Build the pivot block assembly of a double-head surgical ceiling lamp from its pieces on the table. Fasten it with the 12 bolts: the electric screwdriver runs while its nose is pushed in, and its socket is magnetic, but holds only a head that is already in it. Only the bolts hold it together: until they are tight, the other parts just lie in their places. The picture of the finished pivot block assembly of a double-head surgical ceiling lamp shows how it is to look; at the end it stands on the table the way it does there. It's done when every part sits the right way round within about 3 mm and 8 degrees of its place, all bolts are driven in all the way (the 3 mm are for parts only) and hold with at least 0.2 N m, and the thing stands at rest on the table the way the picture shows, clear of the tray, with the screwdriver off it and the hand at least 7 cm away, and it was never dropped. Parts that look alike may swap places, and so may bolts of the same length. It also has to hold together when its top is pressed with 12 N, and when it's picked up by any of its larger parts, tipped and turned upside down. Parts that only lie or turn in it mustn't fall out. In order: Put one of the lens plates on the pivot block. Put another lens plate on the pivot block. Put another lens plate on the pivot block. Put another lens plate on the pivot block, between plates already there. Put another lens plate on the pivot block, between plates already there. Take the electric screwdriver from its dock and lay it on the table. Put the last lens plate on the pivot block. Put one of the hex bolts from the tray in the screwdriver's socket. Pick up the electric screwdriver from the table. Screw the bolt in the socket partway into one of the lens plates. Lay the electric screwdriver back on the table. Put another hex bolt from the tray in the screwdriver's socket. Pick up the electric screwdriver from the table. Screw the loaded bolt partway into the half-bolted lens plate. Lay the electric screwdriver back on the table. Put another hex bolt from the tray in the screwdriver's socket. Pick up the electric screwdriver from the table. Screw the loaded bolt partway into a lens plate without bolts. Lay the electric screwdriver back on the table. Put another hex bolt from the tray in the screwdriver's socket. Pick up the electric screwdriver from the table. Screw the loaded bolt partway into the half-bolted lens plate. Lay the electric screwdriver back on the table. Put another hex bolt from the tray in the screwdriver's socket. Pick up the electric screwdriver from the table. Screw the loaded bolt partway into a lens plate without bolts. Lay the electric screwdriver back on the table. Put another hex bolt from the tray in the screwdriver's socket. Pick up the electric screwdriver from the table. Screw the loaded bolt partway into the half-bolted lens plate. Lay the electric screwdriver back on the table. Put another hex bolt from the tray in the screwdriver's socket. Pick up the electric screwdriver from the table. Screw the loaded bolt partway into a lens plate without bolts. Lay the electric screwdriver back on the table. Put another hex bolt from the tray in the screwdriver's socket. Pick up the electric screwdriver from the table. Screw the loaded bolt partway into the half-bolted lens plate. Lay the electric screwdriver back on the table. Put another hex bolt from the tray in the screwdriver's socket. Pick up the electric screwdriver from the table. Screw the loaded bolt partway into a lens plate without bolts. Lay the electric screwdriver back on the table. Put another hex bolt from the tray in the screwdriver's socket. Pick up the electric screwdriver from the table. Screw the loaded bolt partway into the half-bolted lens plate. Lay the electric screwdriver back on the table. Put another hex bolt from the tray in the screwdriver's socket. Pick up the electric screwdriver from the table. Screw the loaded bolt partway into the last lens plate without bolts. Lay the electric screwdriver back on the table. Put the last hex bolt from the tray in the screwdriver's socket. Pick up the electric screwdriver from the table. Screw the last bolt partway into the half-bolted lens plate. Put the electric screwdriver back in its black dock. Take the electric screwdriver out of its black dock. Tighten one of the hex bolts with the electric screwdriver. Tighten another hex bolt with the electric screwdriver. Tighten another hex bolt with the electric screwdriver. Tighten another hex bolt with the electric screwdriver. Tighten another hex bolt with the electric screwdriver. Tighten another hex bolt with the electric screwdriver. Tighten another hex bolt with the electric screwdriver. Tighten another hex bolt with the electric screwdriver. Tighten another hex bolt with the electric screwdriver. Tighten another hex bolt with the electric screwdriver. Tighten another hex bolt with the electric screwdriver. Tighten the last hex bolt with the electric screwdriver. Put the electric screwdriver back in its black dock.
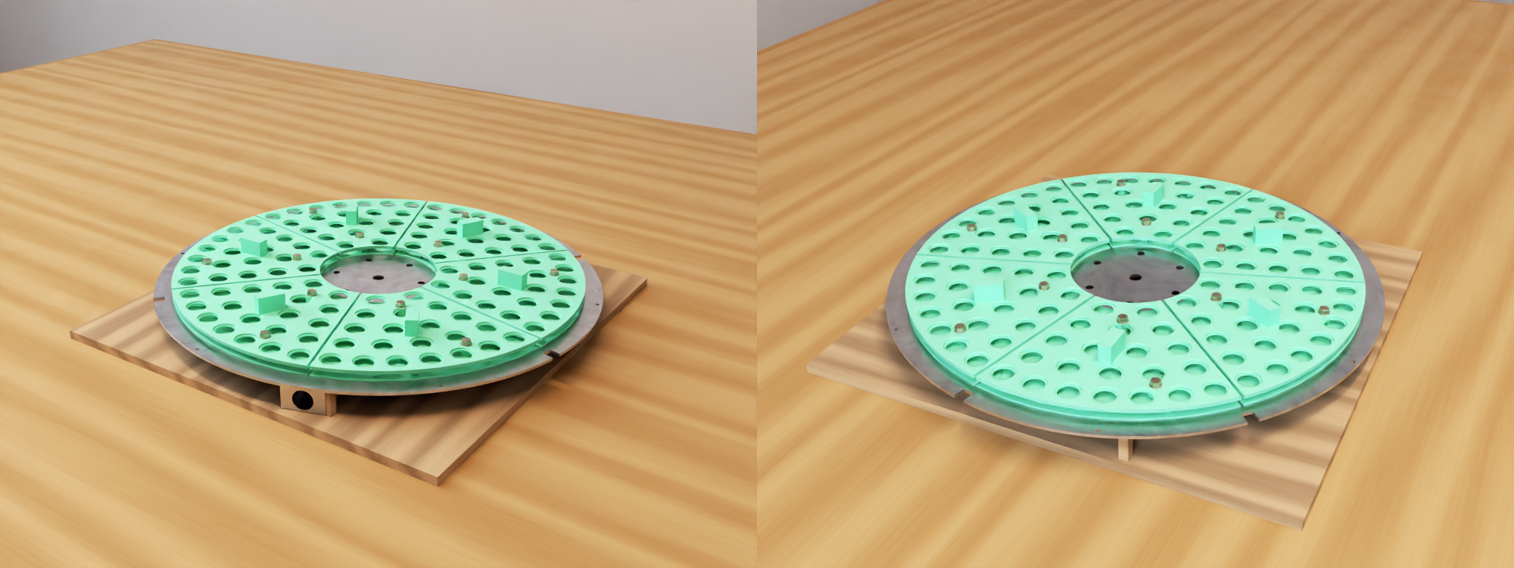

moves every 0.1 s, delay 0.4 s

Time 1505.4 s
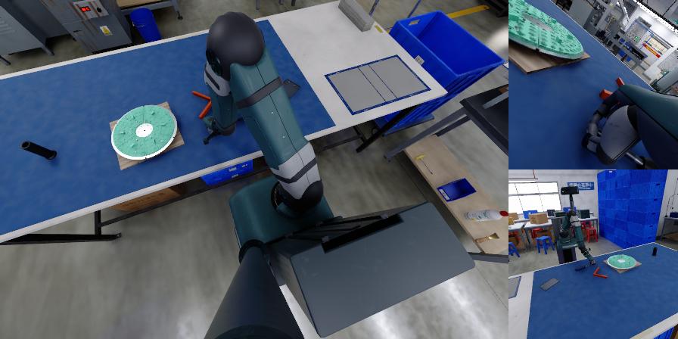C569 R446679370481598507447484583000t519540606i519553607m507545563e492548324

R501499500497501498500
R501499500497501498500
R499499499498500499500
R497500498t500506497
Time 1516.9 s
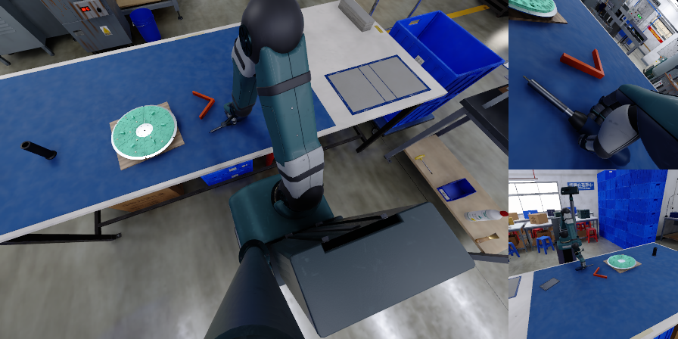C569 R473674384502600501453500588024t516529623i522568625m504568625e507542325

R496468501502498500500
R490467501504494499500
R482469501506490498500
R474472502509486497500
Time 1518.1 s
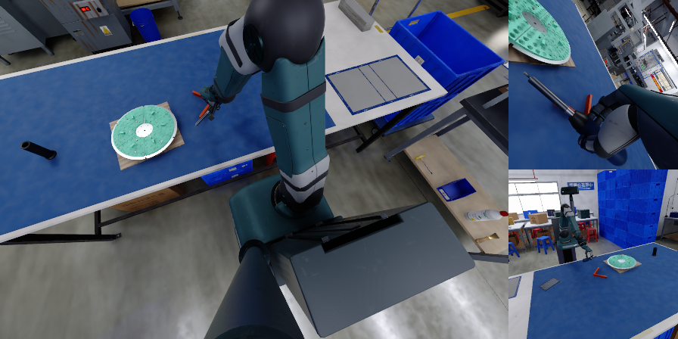C569 R454648386505596526424487564024t516529623i522568625m505569625e509533310

R468487494518484496500
R469487493518484496500
R469488493519485496500
R468489493519486497500
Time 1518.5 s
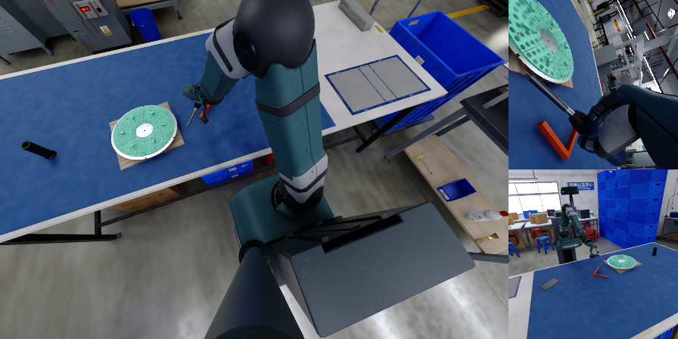C569 R438640386500586552409479535024t516529623i522568625m505568625e505534308

R468490492519486497500
R467490492519487497500
R467490491519488498500
R466492490519489498500
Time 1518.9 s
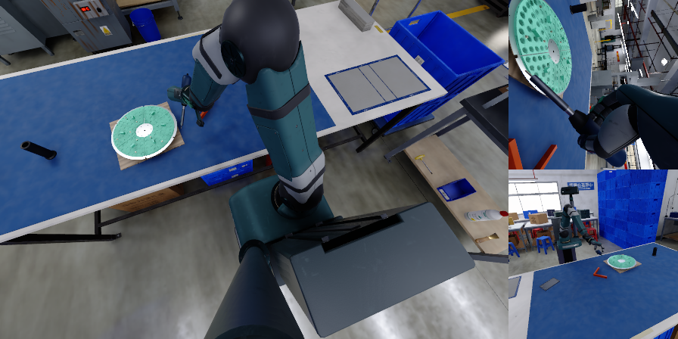C569 R425635385491569572403479508024t516529623i522568625m505568625e500535307

R466493488519489498500
R465493487518490498500
R465494486518491499500
R464495486517491500500
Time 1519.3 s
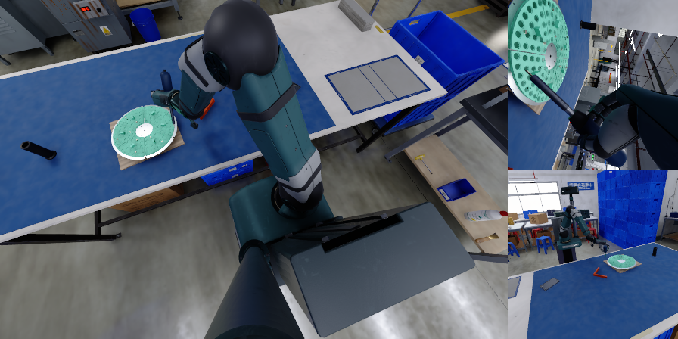C569 R412631383482550584402483489024t516529623i522568625m505568625e495538308

R464496485517492500500
R468498486515493500500
R475503489512495500500
R482510492508497500500
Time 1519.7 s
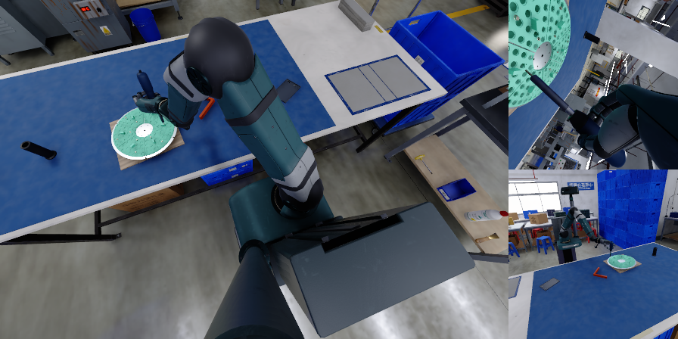C569 R395627378469525592405492470024t516529623i522568625m505568625e485544308

R489517495505498500500
R495518497
R498514498m500491496
R500508499
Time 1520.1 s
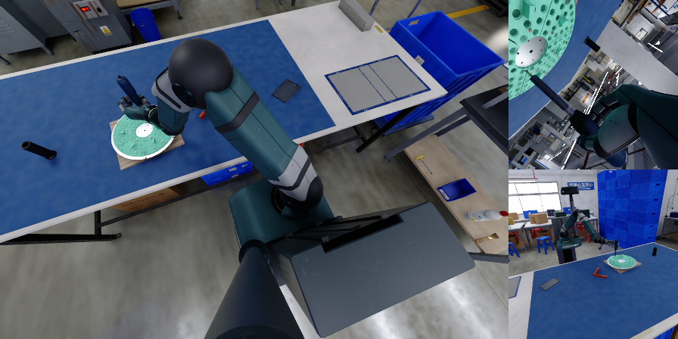C569 R385627374462510592407499462024t516529623i522568625m505568625e479549309

R500503499
hold
hold
hold
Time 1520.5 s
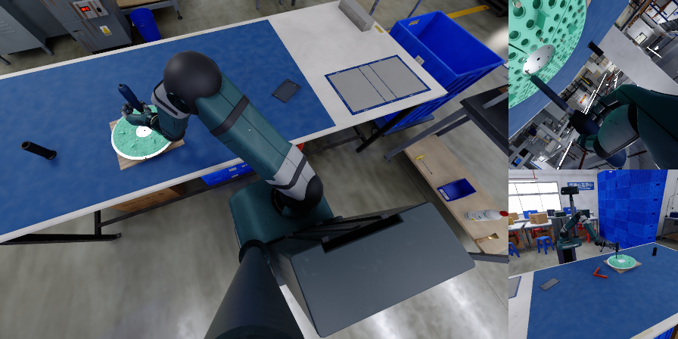C569 R382634373461507592408500461024t517529623i522568625m504568625e474554311

hold
R501499500501500500500
hold
hold
Rt501525491
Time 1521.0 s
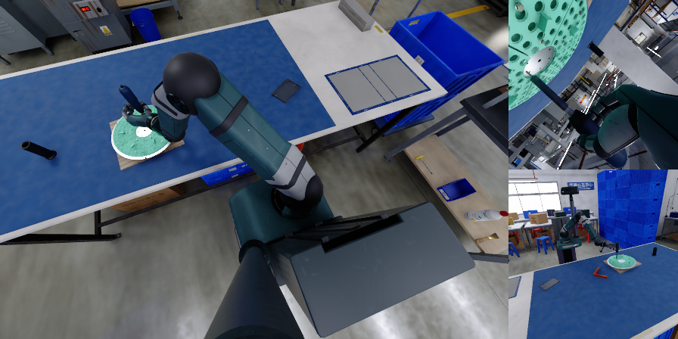C569 R382635373461507592408500461024t517529623i522568625m504568624e474555311

hold
hold
hold
hold
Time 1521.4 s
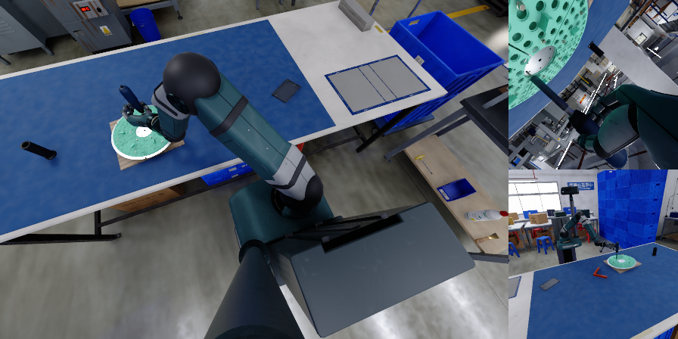C569 R382634373461506592408500461024t517529623i522568625m504568624e474555311

hold
hold
Ri498482495
Rt500525491
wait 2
Ri500482494
